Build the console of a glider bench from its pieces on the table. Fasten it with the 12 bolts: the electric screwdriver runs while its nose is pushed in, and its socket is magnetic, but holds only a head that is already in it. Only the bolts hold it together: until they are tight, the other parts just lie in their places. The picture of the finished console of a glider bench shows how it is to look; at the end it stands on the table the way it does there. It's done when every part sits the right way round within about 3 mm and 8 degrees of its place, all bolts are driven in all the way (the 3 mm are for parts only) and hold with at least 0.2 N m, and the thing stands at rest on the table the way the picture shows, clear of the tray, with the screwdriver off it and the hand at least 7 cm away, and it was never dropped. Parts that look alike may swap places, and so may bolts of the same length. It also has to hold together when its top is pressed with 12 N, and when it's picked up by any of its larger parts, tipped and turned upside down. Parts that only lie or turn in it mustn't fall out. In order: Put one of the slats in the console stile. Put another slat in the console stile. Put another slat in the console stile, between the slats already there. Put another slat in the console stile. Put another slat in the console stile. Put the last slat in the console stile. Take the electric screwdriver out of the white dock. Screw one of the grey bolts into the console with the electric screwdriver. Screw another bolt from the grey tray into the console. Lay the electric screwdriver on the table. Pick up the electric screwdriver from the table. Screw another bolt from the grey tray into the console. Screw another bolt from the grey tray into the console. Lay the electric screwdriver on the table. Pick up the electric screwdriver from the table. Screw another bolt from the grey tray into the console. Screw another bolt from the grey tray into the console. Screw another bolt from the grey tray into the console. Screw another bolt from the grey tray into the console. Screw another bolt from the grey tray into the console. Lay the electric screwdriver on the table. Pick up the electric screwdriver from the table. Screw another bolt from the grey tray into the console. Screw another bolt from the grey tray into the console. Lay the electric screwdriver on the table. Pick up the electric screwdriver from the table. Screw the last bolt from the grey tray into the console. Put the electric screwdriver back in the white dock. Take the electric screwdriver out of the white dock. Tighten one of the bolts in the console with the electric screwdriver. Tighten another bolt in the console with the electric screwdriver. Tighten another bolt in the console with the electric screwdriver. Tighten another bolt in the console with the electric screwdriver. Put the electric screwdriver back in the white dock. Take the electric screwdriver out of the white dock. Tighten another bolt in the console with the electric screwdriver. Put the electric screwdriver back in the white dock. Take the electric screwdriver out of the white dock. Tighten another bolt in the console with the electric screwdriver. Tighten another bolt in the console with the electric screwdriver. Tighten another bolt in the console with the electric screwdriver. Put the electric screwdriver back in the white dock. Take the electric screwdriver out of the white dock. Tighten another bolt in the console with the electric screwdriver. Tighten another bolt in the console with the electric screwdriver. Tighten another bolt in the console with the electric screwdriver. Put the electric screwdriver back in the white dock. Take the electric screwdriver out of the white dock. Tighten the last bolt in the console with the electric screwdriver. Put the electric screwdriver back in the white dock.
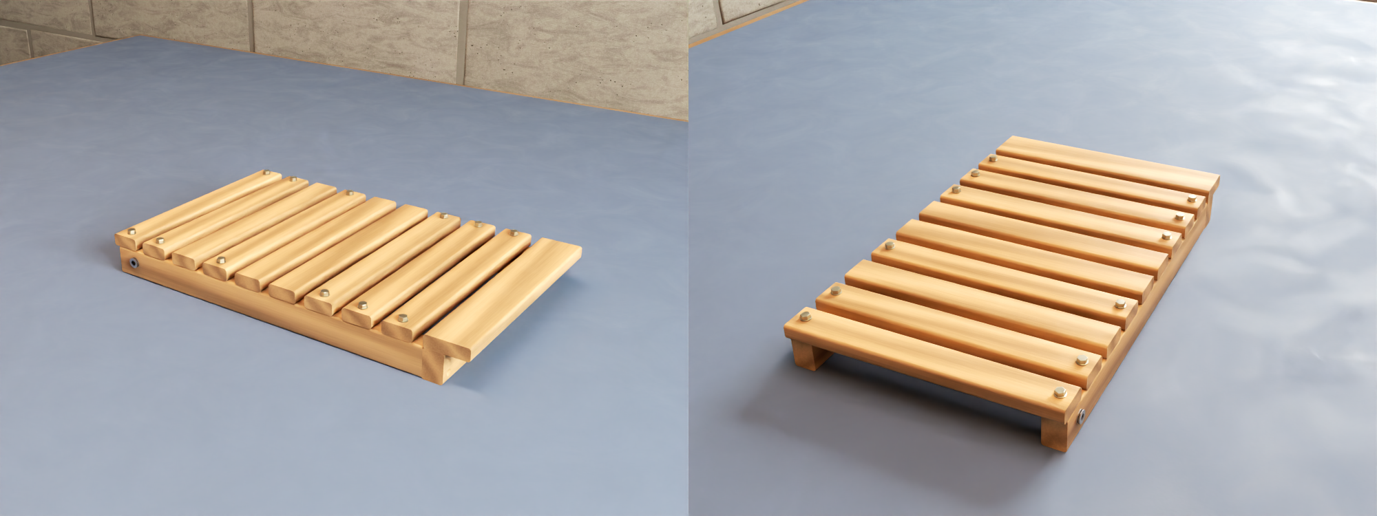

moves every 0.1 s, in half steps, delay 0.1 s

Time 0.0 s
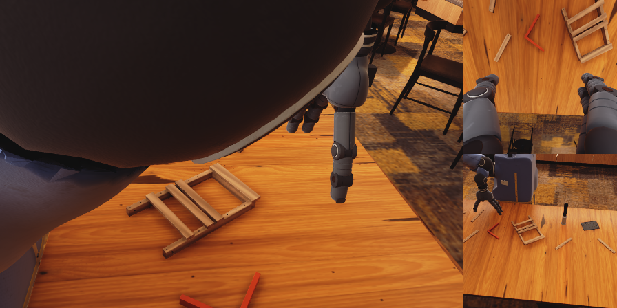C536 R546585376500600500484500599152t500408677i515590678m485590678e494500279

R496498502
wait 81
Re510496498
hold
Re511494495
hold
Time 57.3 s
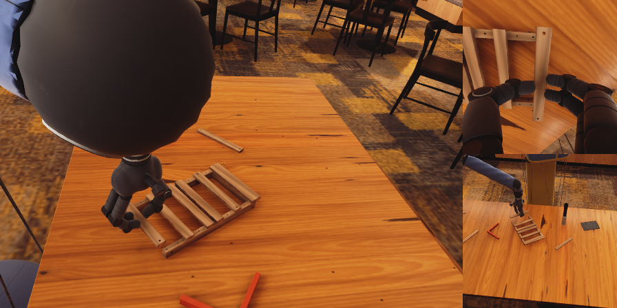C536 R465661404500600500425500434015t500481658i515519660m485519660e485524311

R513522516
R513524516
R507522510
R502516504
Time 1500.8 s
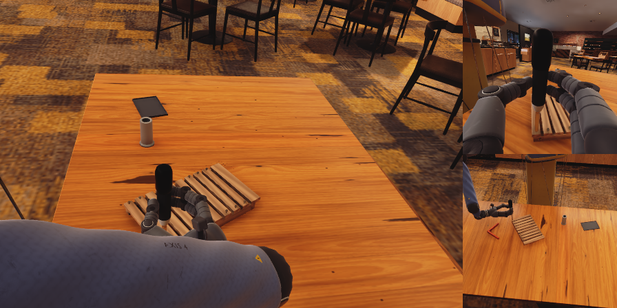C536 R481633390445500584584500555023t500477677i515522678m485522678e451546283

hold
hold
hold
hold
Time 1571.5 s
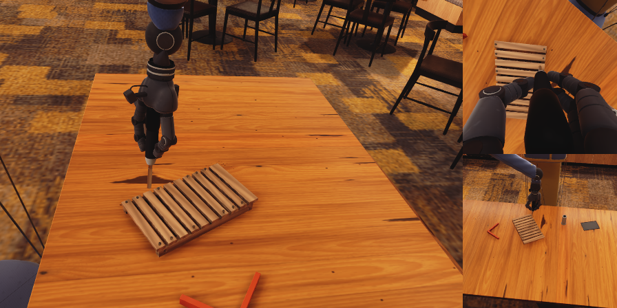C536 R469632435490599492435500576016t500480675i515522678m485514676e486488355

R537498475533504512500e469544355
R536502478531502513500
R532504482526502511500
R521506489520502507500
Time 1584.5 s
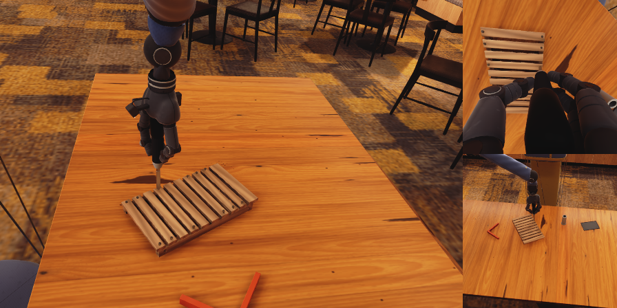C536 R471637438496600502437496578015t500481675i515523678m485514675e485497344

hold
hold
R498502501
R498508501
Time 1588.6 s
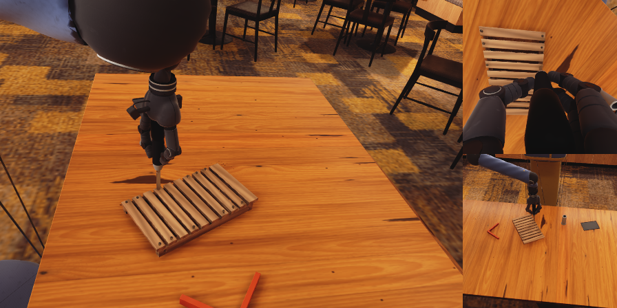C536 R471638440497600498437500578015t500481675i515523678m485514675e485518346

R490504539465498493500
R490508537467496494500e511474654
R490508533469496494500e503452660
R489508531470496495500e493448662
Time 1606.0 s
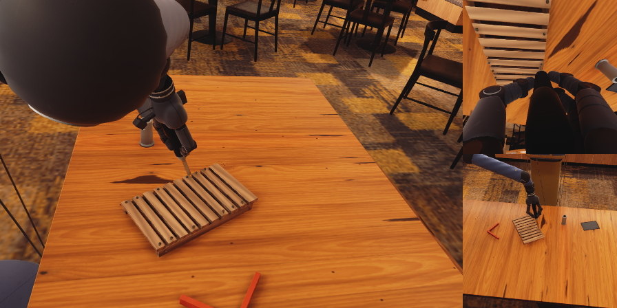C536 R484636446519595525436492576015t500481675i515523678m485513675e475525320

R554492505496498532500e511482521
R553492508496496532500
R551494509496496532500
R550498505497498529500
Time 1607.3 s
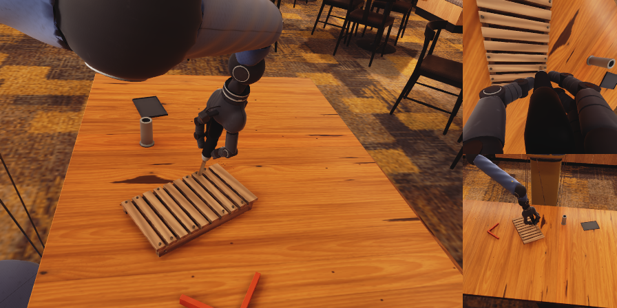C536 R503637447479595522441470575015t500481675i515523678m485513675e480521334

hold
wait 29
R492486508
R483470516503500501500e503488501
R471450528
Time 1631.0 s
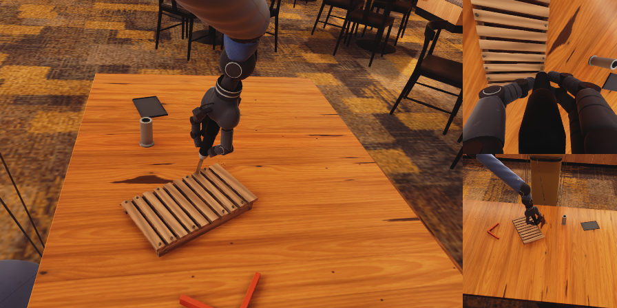C536 R500638451482597519440474575017t500481675i515523677m485518677e484505343

R492498508t500519492
hold
R494498507497500497500
R484496518487500490500
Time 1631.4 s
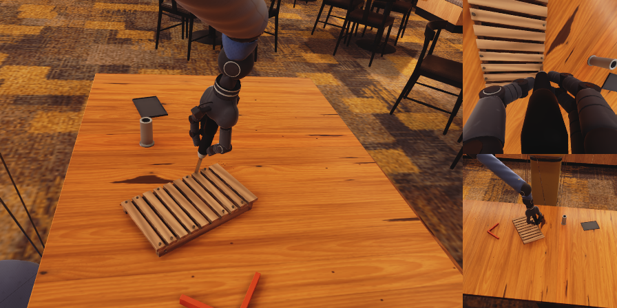C536 R500638452482597519440475575017t500481675i515523677m485518677e485505344

R473492529477500482500
R471492534470498476500
R474494531471498478500
R484494518484500487500t500518492e505484568
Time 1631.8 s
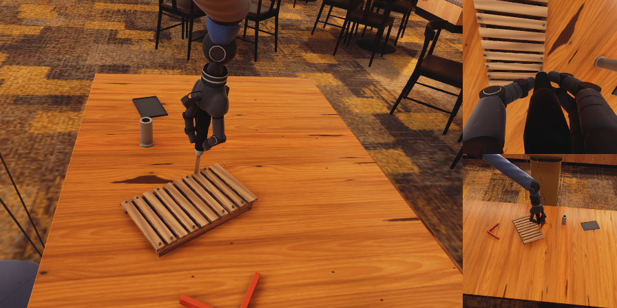C536 R496637456494600505437492577017t500482674i515523678m485518677e487502357

R495498504494500496500
Rm500488495
hold
hold
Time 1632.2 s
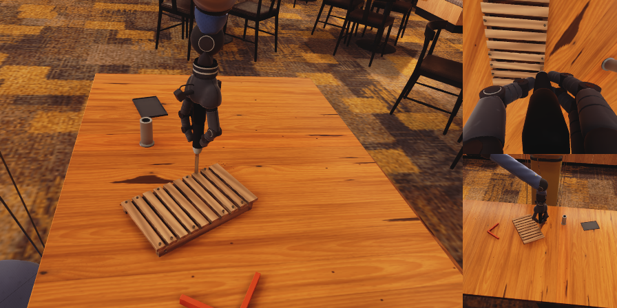C536 R494637458499600497437501577017t500482674i515523678m485518677e487499366

hold
hold
hold
R497500499
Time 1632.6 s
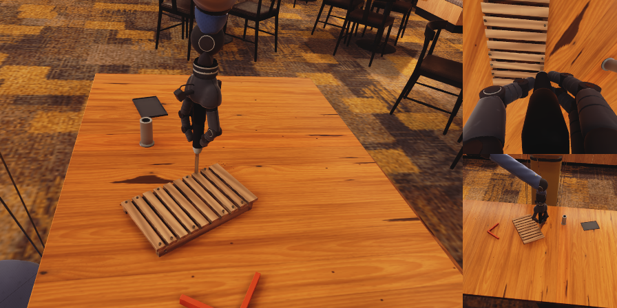C536 R494637458499600497437501577017t500482674i515523678m485518677e487499366

R497506499
R496512502
R497514503
R498516501m500489496
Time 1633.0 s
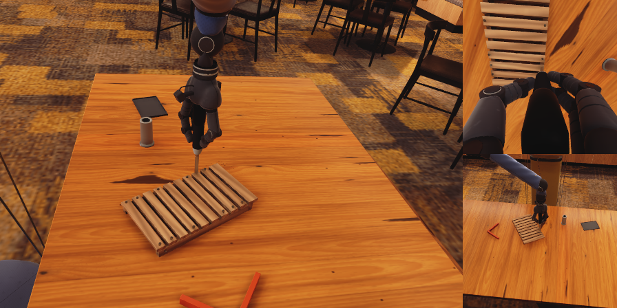C536 R494638458499600497437501577016t500482674i515523677m485518677e487500366

R497518499
R497520499t500517493m500487495
R497522499
R496522500
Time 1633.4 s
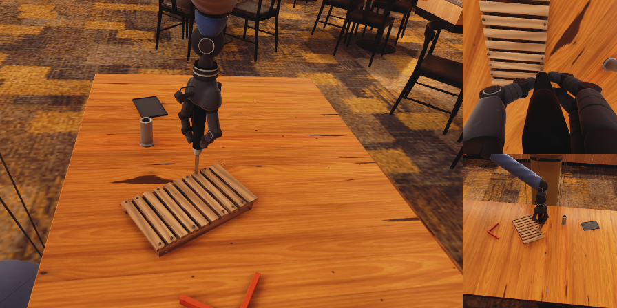C536 R495638458499600497437501577016t500482674i515523677m485518676e487501367

R496524500499500498500
hold
R495524498
hold
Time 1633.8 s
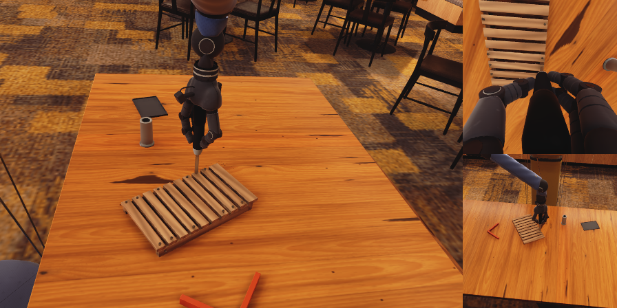C536 R495638458499600497437501577016t500482674i515523677m485518676e487501367

hold
hold
R495524498
hold
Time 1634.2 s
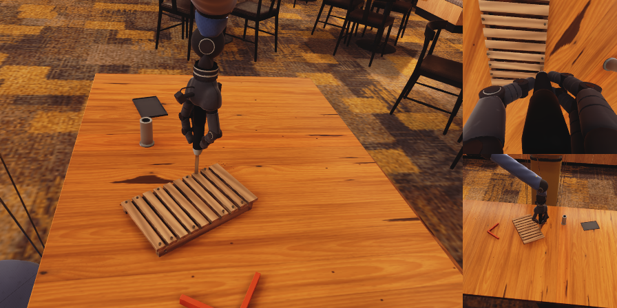C536 R495639458499600497437501577016t500482674i515523677m485518676e487501367

R495524498
hold
hold
R495524498
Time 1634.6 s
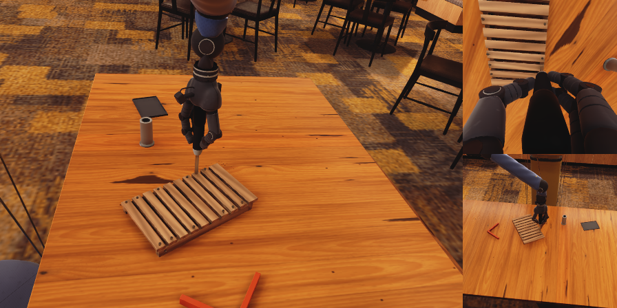C536 R495639458499600497437501577016t500482674i515523677m485518676e487501367

hold
R495524498
hold
R497526497
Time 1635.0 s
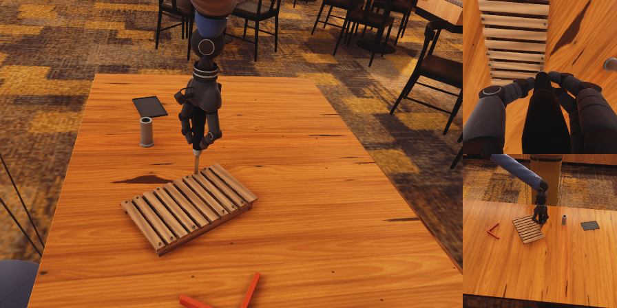C536 R495639458499600497437501577016t500482674i515523677m485518676e487501367

hold
R496524500
Ri500482495m500488496
R495524498
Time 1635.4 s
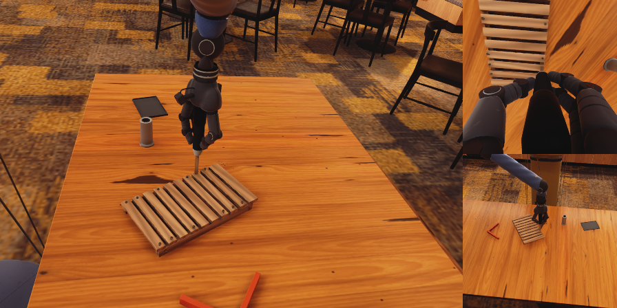C536 R495639458499600497437501577016t500482674i515523677m485518676e487501367

hold
R495526498
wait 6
Re458706433
hold
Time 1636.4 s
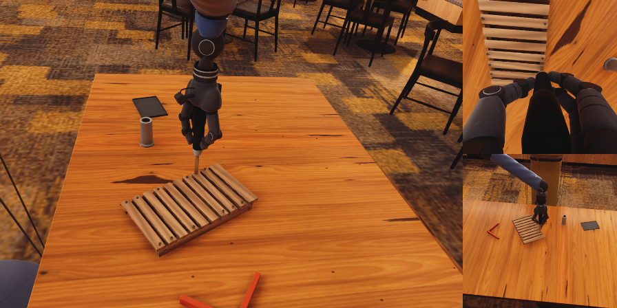C536 R495639459499600497437502577016t500482674i515523677m485517676e486508365

R498524490
R498514490t500517493e485558474
R496498495e505480496
R487494490506500489500e510452476
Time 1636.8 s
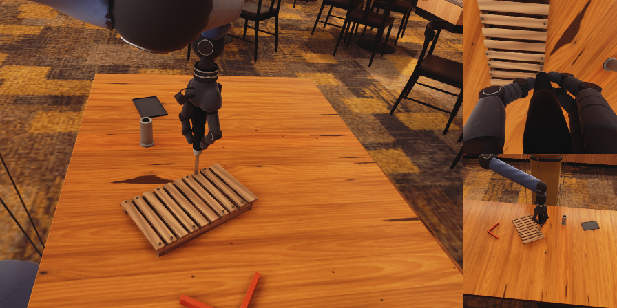C536 R495639458499600498437501577016t500482674i515523677m485517676e484521359

R474494480517500478500e501458436
R464500472522500471500
R463504470524500470500
R462510473524500470500e473528405
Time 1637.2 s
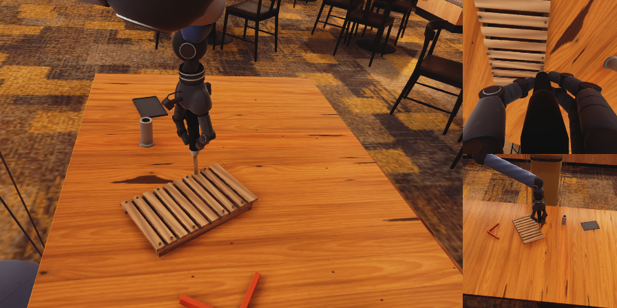C536 R490638454515598510437502578016t500481674i515523677m485517676e482518342

R464512476522500471500t500517493
R471508482518500477500
R480502489513500484500
R493490499504500494500
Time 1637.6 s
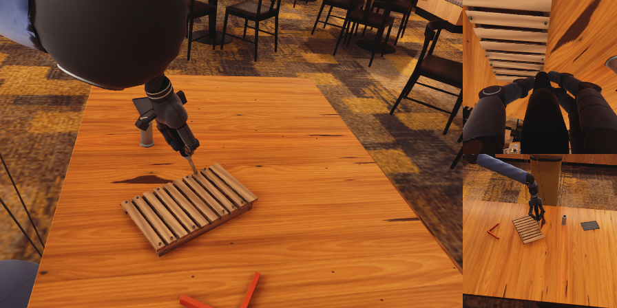C536 R485640450531592523437501578016t500481674i515523677m485517676e477522329

R502476506495500504500
R517472508493500514500
R529480507495500519500
R541486504498498525500
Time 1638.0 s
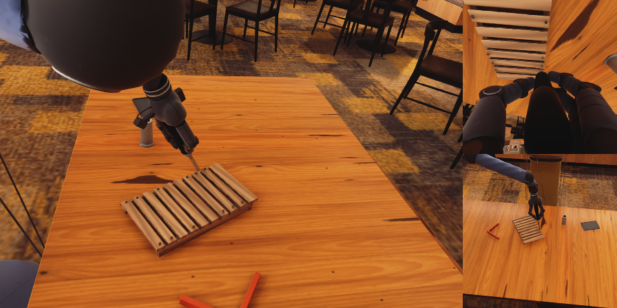C536 R486637450530593523437501578016t500481674i515523678m485517676e478520329

R547490504497496529500e507476510
R553490506496496532500
R553490508496498532500
R551494509496498532500
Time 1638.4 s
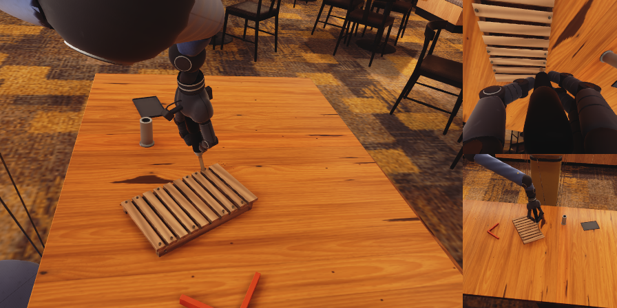C536 R496635451509597521436489576016t500481674i515523678m485517676e479516331

R553496508496496532500
R542500506498498525500
R528502505498500516500m500489496
R512502503499500509500
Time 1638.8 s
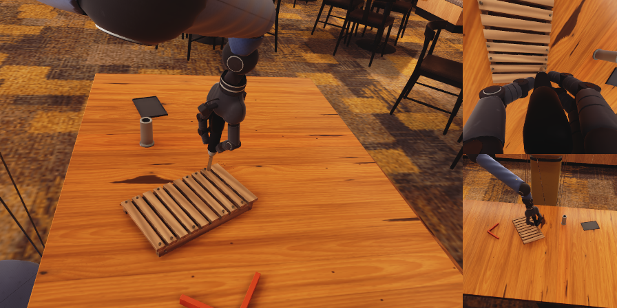C536 R506636452486597519439476576016t500481674i515523678m485517676e482515340

R503498501499500503500
hold
hold
hold
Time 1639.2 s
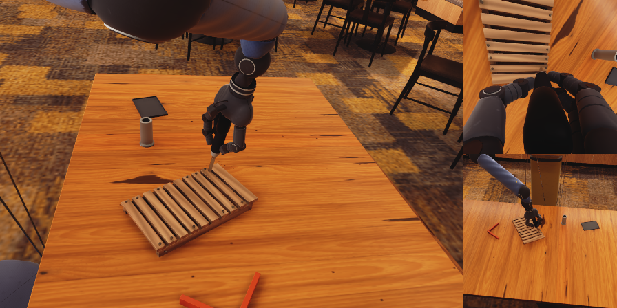C536 R508636452482597519440474576016t500481674i515523678m485517676e482515343

hold
hold
hold
Ri500482493
hold
hold
hold
hold
hold
hold
hold
hold
hold
Rm500490496
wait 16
R497496503i500481493
R495496509501498502500
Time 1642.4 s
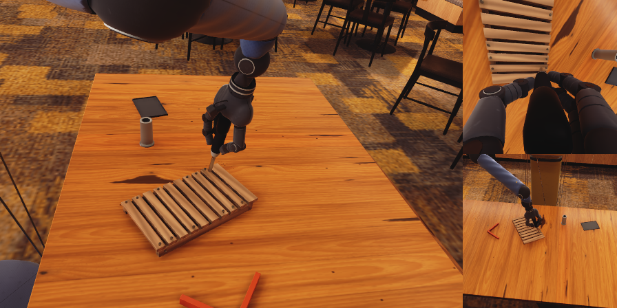C536 R508636453482597519440474576016t500481674i515523678m485517676e483516343

R492494512502498504500
R492494512503500503500
R493496509
R495496504501500502500
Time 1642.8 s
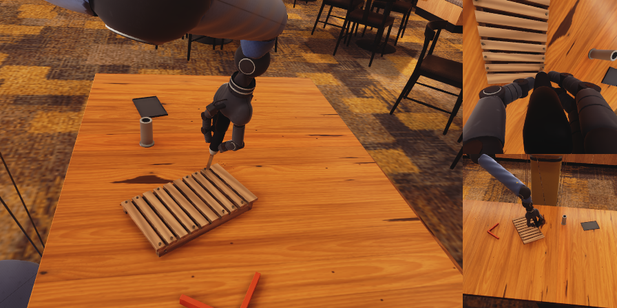C536 R507637455480596520440472575016t500481674i515523678m485517676e482517344

hold
hold
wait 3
R496498502
R497500503
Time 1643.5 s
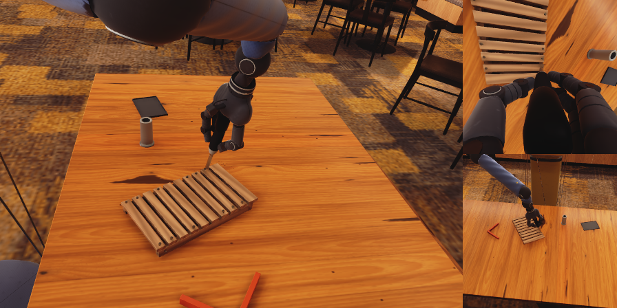C536 R507637455479596520440471575016t500481674i515523678m485517676e483517344

R499502503
R499502503e501500506
R495502504m500490497
R493498505
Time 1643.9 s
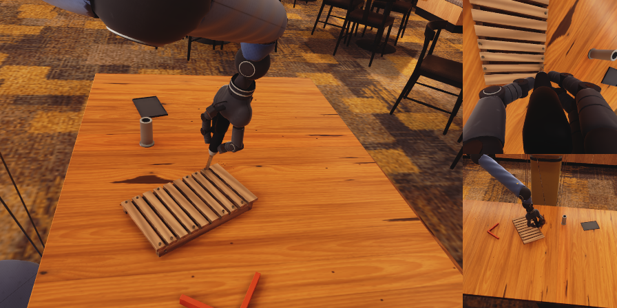C536 R507638455479596520440471575016t500481674i515523678m485517676e483517345

R492498506
R492500508
hold
R495500504
